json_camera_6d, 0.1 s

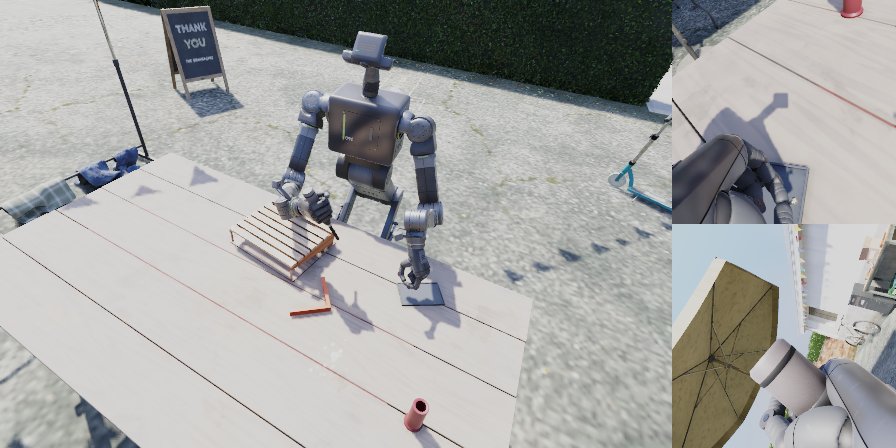R -3 -84 1062, 88 -39 -26, 1 57 -82, 0, tips 35 63 103, 20 36 70, 6 34 70, -9 30 66, -21 29 65. L 226 200 1171, -41 70 58, -58 -70 43, 0, tips 18 -41 105, 19 -54 107, 7 -45 64, -10 -43 57, -22 -41 52. Base. Camera 948, 5 -76 -65
{"right": {"position": [-0.003, -0.084, 1.062], "rotation": [-0.466, -0.722, -0.511, 0.013, 0.572, -0.820], "gripper": 0.000, "thumb": [0.035, 0.063, 0.103], "index": [0.020, 0.036, 0.070], "middle": [0.006, 0.034, 0.070], "ring": [-0.009, 0.030, 0.066], "little": [-0.021, 0.029, 0.065]}, "left": {"position": [0.226, 0.200, 1.171], "rotation": [-0.704, 0.161, -0.692, -0.578, -0.696, 0.426], "gripper": 0.000, "thumb": [0.018, -0.041, 0.105], "index": [0.019, -0.054, 0.107], "middle": [0.007, -0.045, 0.064], "ring": [-0.010, -0.043, 0.057], "little": [-0.022, -0.041, 0.052]}, "base": [0.000, 0.000, 0.000]}

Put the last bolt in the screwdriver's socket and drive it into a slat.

{"right": {"position": [0.004, -0.083, 1.060], "rotation": [-0.462, -0.725, -0.512, 0.013, 0.571, -0.821], "gripper": 0.000, "thumb": [0.034, 0.066, 0.101], "index": [0.022, 0.046, 0.056], "middle": [0.005, 0.043, 0.059], "ring": [-0.011, 0.043, 0.052], "little": [-0.022, 0.039, 0.047]}, "left": {"position": [0.208, 0.186, 1.177], "rotation": [-0.689, -0.075, -0.721, -0.366, -0.823, 0.434], "gripper": 0.000, "thumb": [0.018, -0.046, 0.102], "index": [0.020, -0.049, 0.104], "middle": [0.007, -0.045, 0.063], "ring": [-0.010, -0.043, 0.057], "little": [-0.021, -0.041, 0.052]}, "base": [0.000, 0.000, 0.000]}
